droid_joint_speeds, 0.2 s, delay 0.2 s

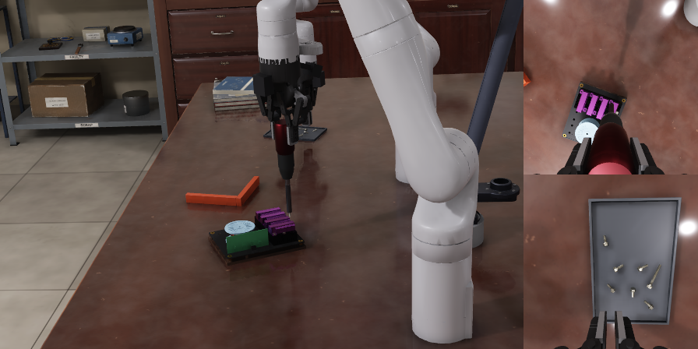R joints -18 42 45 112 -40 47 68, 326 -626 821, -3 5 -100, -33 -94 -3, 8. L joints 22 23 -38 97 14 65 -109, 326 7 998, -1 -2 -100, -71 70 -1, 38. Camera 175 1571 1524, 12 -92 -36, -99 -10 -7

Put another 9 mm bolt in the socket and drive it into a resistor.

[-0.04, -0.02, -0.01, 0.02, -0.05, -0.04, 0.01, 0.89, 0.00, 0.00, 0.00, 0.00, 0.00, 0.00, 0.00, 0.68]
